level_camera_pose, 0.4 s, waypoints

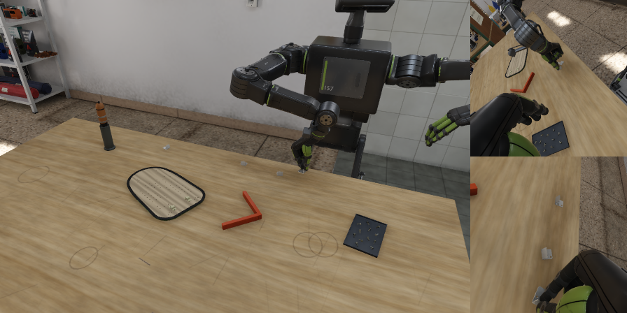R 247 655 961, 20 96 -18, -70 27 66, 0, tips 15 42 125, 16 54 126, 7 44 66, -10 41 59, -22 41 54. L 595 447 771, 0 100 0, 93 0 -37, 96, tips 15 12 123, 21 -106 124, 4 -106 125, -13 -107 122, -28 -104 102. Base. Camera 728, 0 54 84, 100 0 0
R562664490520596482430527566000t500500500i500500500m500500500r500500500l500500500 L649612443500600500593500463096t500500500i500500500m500500500r500500500l500500500 B500500500

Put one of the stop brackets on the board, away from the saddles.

R522664494520596482430527566000t501507498i501493498l501499501
